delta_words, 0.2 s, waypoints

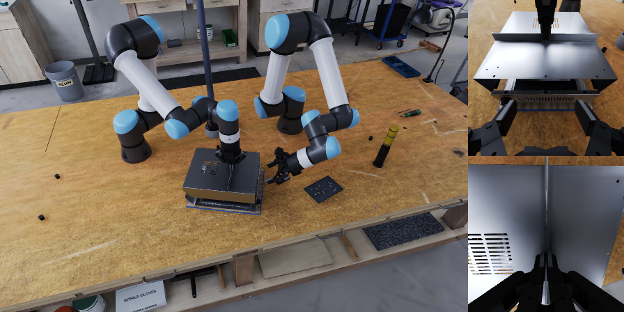R -25 852 844, 3 100 0, 99 -3 -14, 2. L 133 879 821, -78 62 12, 14 -1 99, 85. Camera 999, -1 69 73, 100 2 0

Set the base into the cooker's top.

R down 4 tipaway 0 close 2 L right 0
